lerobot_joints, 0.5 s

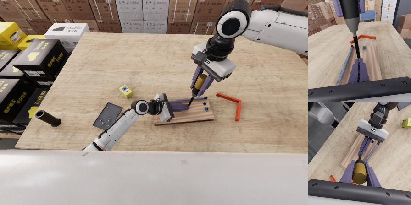R joints 87 42 -89 106 88 -90 -58, 446 -173 197, 0 1 -100, 85 52 1, 34. L joints 14 4 -40 83 60 -44 124, 443 -160 46, 25 -87 -43, -96 -28 0, 2. Torso joints 400. Base. Camera 138 1 594, 52 1 -86, 1 -100 0
{"right_j1.pos": 87.5, "right_j2.pos": 42.2, "right_j3.pos": -88.5, "right_j4.pos": 105.6, "right_j5.pos": 88.2, "right_j6.pos": -89.6, "right_j7.pos": -58.1, "right_grip.pos": 26, "left_j1.pos": 14.2, "left_j2.pos": 3.6, "left_j3.pos": -39.6, "left_j4.pos": 83.3, "left_j5.pos": 60.4, "left_j6.pos": -43.7, "left_j7.pos": 124.0, "left_grip.pos": 2, "t1.pos": 400.4, "forward.pos": 0.0, "left.pos": 0.0, "turn_left.pos": 0.0}

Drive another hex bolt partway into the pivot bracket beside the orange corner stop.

{"right_j1.pos": 87.8, "right_j2.pos": 42.2, "right_j3.pos": -87.0, "right_j4.pos": 105.8, "right_j5.pos": 88.8, "right_j6.pos": -91.3, "right_j7.pos": -34.7, "right_grip.pos": 19, "left_j1.pos": 14.1, "left_j2.pos": 3.6, "left_j3.pos": -39.6, "left_j4.pos": 83.3, "left_j5.pos": 60.4, "left_j6.pos": -43.7, "left_j7.pos": 123.9, "left_grip.pos": 2, "t1.pos": 400.5, "forward.pos": 0.0, "left.pos": 0.0, "turn_left.pos": 0.0}
